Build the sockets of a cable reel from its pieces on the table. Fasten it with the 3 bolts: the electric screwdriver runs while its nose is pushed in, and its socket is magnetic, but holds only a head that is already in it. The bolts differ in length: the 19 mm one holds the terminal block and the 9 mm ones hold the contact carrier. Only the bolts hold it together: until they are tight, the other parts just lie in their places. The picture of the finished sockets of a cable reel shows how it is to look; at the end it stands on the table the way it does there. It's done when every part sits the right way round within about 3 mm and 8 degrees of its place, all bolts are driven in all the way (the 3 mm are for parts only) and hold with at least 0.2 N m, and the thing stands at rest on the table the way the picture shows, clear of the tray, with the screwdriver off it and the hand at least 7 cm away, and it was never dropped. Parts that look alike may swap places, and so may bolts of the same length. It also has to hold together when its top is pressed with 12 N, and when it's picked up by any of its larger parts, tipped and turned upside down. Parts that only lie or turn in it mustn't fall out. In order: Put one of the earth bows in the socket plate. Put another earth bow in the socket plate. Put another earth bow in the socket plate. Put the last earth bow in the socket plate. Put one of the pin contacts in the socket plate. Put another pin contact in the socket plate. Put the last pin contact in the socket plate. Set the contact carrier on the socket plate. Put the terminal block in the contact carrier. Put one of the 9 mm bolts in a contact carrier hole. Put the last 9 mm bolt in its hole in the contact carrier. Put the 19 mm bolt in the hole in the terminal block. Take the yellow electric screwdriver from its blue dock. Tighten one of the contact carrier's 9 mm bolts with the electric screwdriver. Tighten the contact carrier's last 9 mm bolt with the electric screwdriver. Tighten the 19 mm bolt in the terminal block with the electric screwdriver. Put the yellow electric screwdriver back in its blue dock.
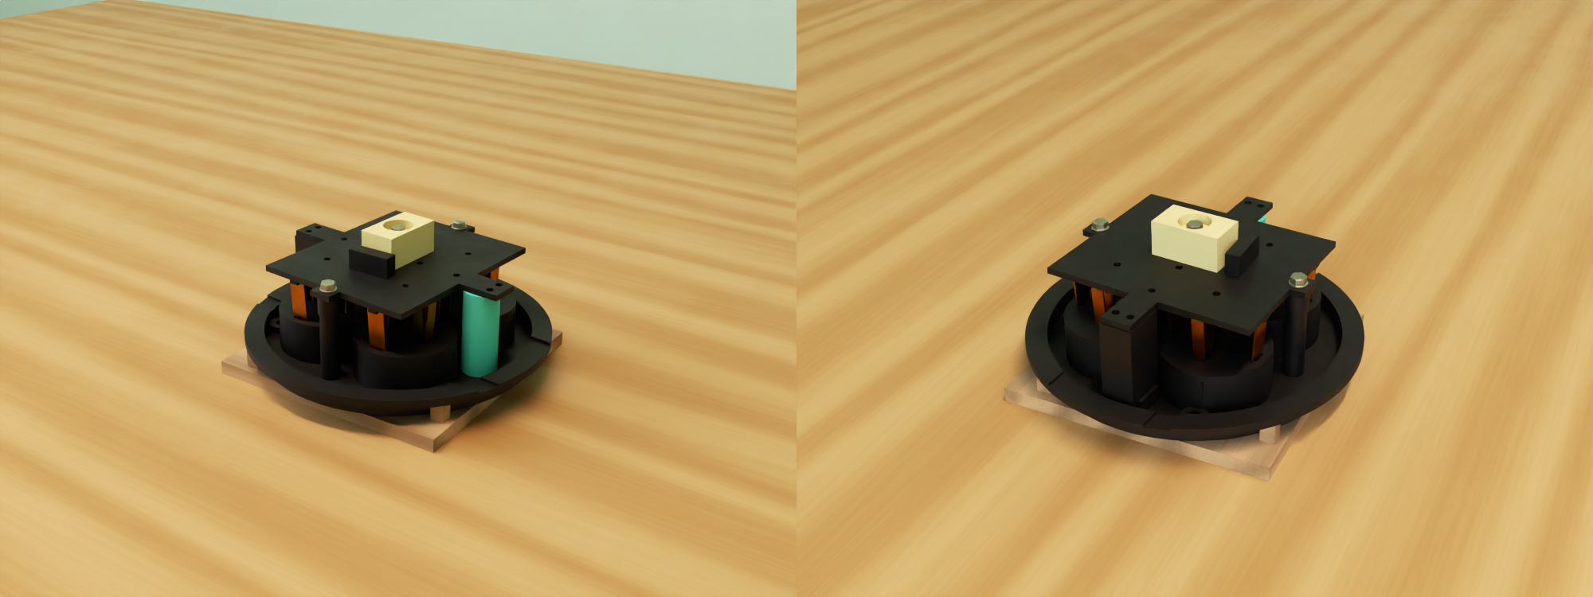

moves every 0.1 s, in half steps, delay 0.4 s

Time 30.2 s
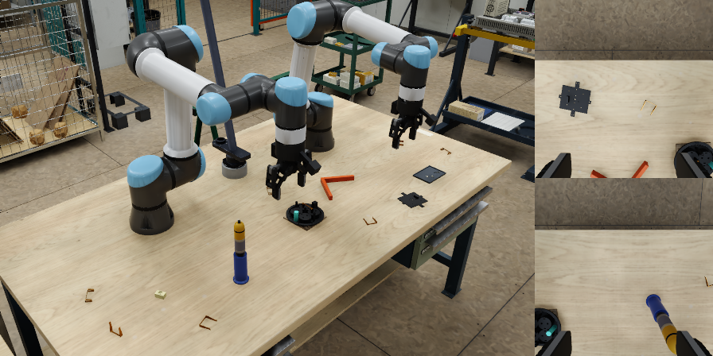C531 R515688542500600501427501432085 L610694621500600500427500432085

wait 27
L497504499500502500467
L493514500500504500500
L486532496500508500500
L475556493500516500500
L465576492500522500500
L465582495500524500500
L463586496500526500500
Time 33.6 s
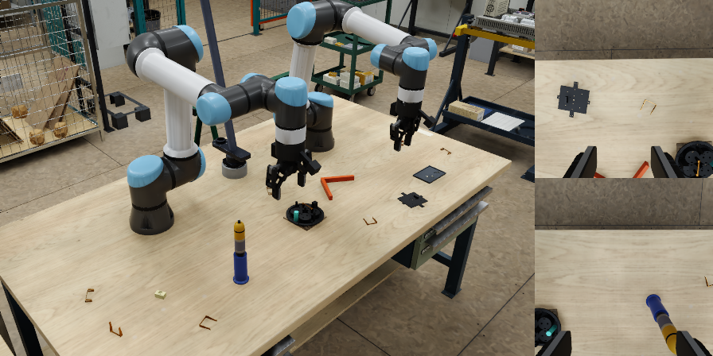C531 R515688542500600501427501432085 L609696621500600500425500433053

L463586496499526498500
L462586494497524499500
L462586494498524501500
L464586493500524500500
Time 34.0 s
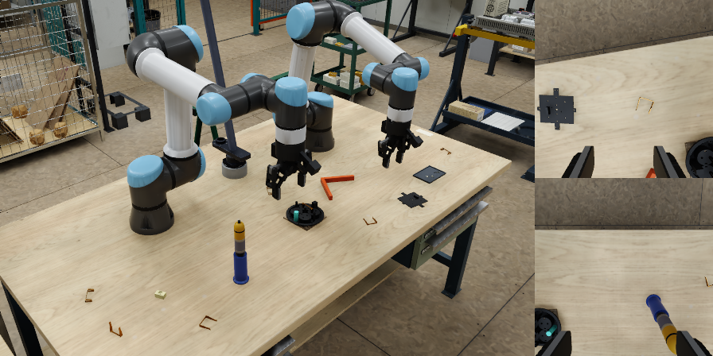C531 R515688542500600501427501432085 L602712620499600501415500447052

L469588495500520500500
L477586497498514501500
L487572498498508501500
L495554499
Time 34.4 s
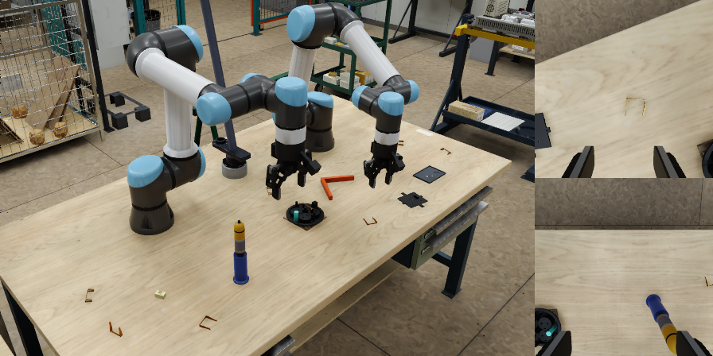C531 R515688542500600501427501432085 L593731618500600501407500464052

L499536498
L499524498499500498500
hold
L500502500
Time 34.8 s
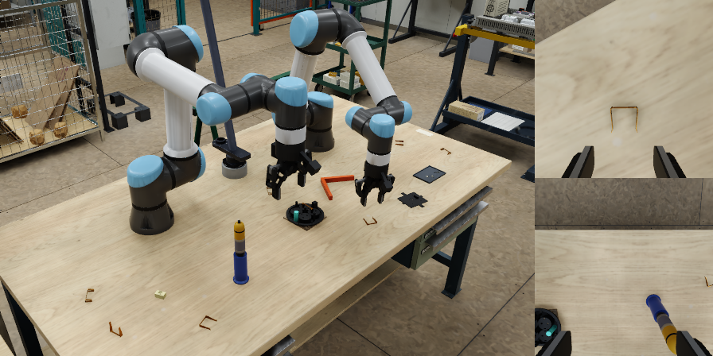C531 R515688542500600501427501432085 L589748618499600501404500472052

hold
hold
hold
hold
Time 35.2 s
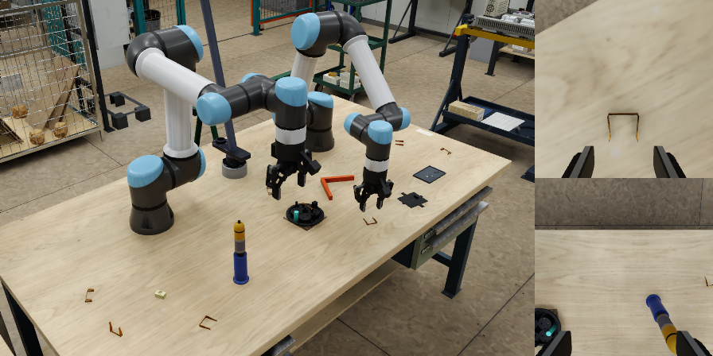C531 R515688542500600501427501432085 L589752617500600501404500472052

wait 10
L501508502
L501518502
L500528500
L499534498
L498536501
L498534501
L500526500
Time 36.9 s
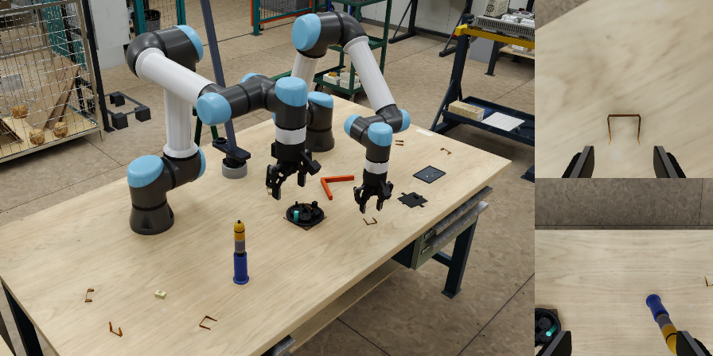C531 R515688542500600501427501432085 L589755617500600501404500472052

L500514500
hold
hold
L500500500500500500478
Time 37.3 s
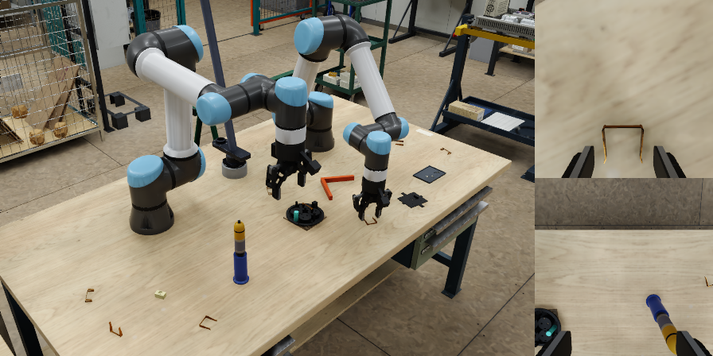C531 R515688542500600501427501432085 L589762617500600501404500472052

hold
hold
hold
hold
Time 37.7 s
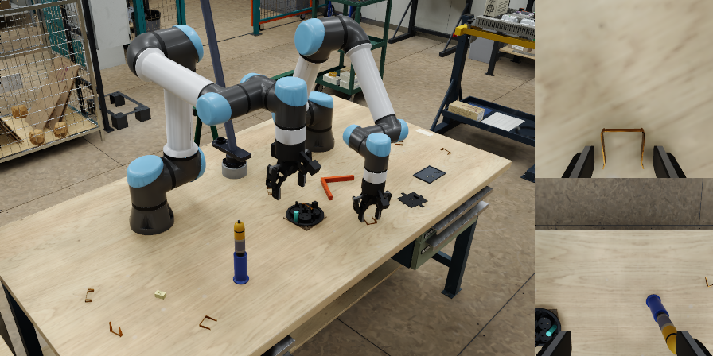C531 R515688542500600501427501432085 L589764618500600501404500472052

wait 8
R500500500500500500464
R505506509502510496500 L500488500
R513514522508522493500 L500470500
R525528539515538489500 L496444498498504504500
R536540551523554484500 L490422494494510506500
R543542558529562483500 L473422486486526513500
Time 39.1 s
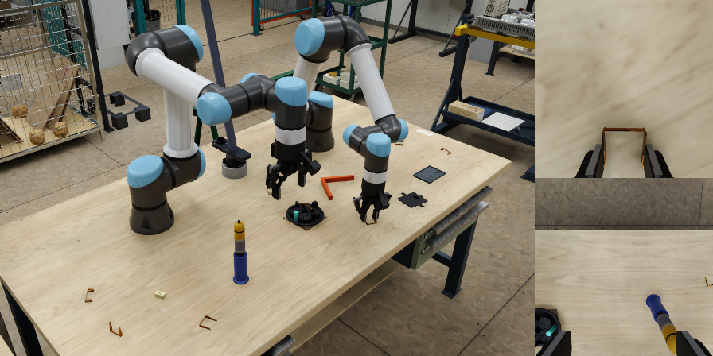C531 R515688542500600501427501432083 L589764618500600501404500472034

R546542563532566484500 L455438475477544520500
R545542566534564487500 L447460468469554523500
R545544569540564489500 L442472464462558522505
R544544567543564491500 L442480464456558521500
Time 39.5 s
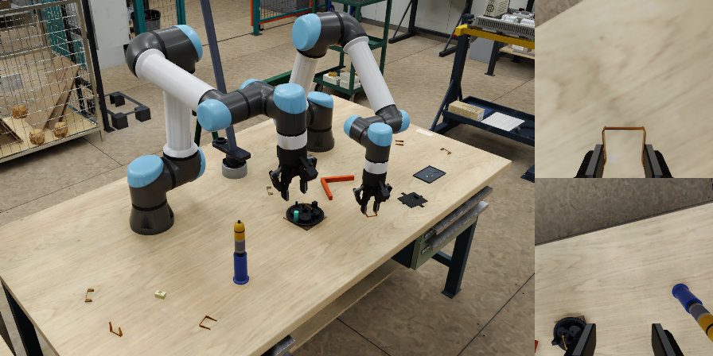C531 R520694550509599510412513455049 L588753617498600498403498476034

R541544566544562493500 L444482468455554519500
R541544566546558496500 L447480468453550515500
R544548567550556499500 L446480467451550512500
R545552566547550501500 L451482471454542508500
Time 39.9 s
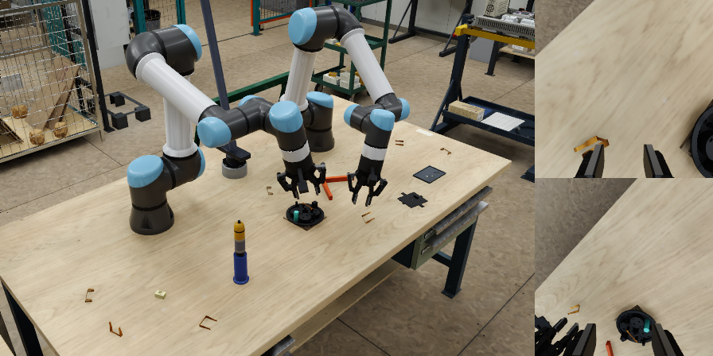C531 R530703564526593526403525506049 L577742611480596481403483515029

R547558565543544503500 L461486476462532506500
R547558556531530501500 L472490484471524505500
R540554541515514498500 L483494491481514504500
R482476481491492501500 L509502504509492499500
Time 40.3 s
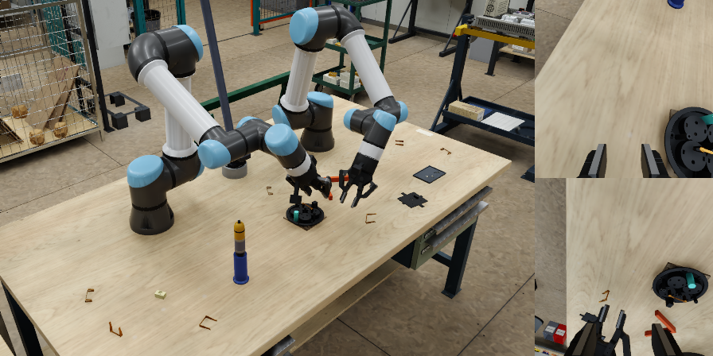C531 R540713578542581541418516554049 L566738604460584463418486556031

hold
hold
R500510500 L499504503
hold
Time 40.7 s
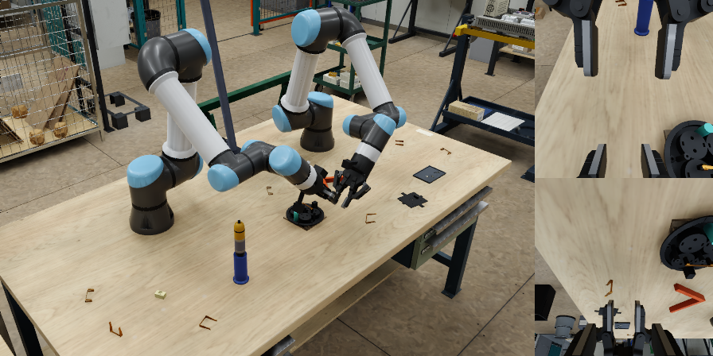C531 R549725590550572547432500573049 L559735600450573454430497572031

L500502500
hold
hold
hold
